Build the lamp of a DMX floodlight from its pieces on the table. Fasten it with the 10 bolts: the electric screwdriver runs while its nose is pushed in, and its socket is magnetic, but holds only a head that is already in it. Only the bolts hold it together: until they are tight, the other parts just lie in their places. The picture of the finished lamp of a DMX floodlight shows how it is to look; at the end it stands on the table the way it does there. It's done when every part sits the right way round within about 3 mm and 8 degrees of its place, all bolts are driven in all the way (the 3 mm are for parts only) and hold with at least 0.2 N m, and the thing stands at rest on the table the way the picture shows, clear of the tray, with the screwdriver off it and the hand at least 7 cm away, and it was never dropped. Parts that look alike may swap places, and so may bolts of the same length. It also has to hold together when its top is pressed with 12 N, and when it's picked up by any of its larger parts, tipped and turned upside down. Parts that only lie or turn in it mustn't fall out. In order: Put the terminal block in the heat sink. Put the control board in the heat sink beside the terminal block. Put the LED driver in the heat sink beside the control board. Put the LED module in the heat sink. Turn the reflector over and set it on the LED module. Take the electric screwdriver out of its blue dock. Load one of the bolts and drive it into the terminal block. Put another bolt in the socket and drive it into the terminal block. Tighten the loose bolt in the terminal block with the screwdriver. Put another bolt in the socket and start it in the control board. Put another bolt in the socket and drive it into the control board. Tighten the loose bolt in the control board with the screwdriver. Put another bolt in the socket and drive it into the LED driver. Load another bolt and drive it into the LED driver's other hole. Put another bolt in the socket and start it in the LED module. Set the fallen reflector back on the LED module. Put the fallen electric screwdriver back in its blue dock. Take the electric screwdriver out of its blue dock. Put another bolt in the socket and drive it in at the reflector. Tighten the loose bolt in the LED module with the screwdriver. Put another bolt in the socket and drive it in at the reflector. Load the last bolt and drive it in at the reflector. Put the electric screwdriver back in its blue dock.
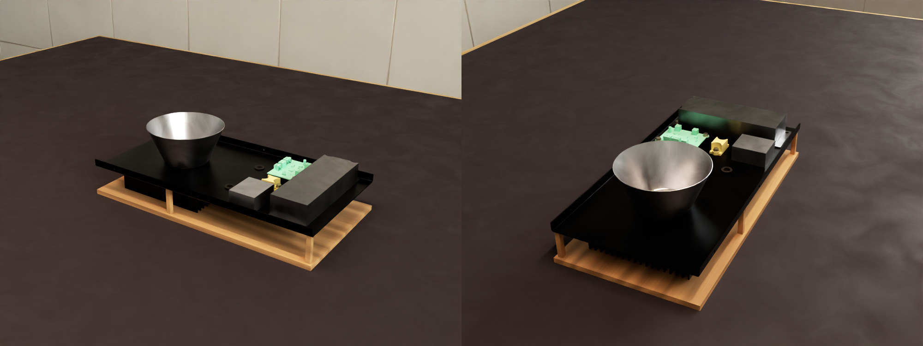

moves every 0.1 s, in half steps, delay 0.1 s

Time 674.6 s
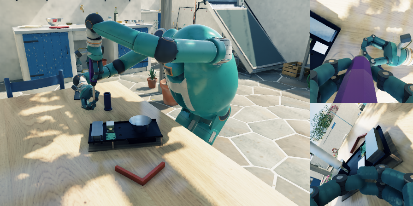C523 R427620522551524417439578485000t500495628i512503629m488504630e443601631 L432580514485596522438474574023t500519645i512479646m488481646e509544477

hold
hold
hold
hold
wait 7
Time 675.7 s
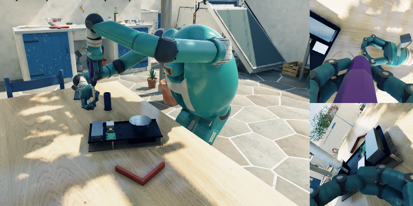C523 R427620522551524417439578485000t500495628i512503629m488504630e443601631 L432580514485596522438474574023t500519645i512479646m488481646e509544477

hold
hold
hold
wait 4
R496498509 L509498497
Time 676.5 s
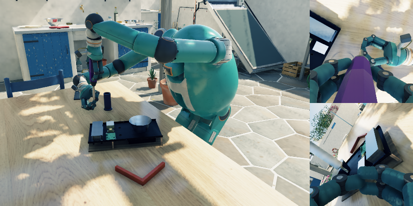C523 R427620522551524417439578485000t500495628i512503629m488504630e443601631 L432580514485596522438474574023t500519645i512479646m488481646e509544477

R489494521 L520500491497500501500
R480492542498496511500t500501500i500501500m500499500e491482528 L544504481492500497500
R471490562495492526500t500497501i500503501m500502501 L568506473489500495500
R471492567493486541500t500494501i500506501m500505501 L585508465487500494500
